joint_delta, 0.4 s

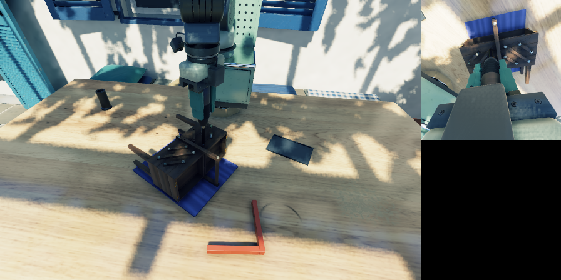R joints 11 25 17 119 -11 37 -48, 409 -9 237, 0 1 -100, 87 -49 0, 32. Camera 816 61 502, -74 -9 -66, -14 99 1

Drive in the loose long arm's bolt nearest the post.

R498503498504497490503490
